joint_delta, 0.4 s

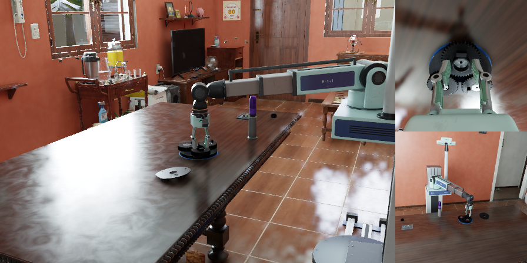R joints -27 86 110 118 0 -86 77, 664 312 56, 1 0 -100, 76 64 0, 42. Torso joints 605. Base. Camera -27 1755 578, 42 -86 -28, -90 -43 -2

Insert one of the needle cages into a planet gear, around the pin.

R501506500500501493498500
